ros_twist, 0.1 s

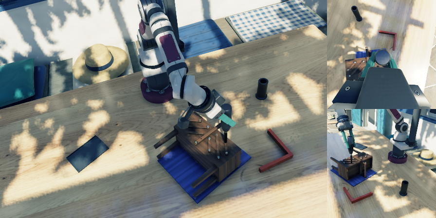R 444 143 243, -11 52 -85, 98 21 0, 32. Camera 971 -83 947, -67 5 -74, 24 96 -14

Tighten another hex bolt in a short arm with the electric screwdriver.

twist: {linear: {x: -0.001, y: 0.001, z: 0.004}, angular: {x: 0.00, y: -0.03, z: 0.09}}
gripper: {position: 0.000}
